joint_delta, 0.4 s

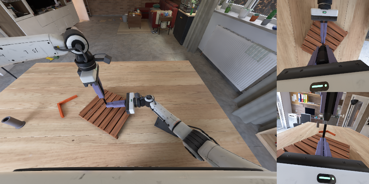R joints 31 0 -42 57 -73 57 -96, 459 188 81, -3 99 -13, 100 3 0, 2. L joints 100 44 -99 102 -84 86 -19, 460 198 198, 0 0 -100, -98 -22 0, 29. Torso joints 376. Base. Head 0 50. Camera 147 0 580, 64 0 -77, 0 -100 0

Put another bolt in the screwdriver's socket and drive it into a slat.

R499499502500503501497499 L498502500502498496561471
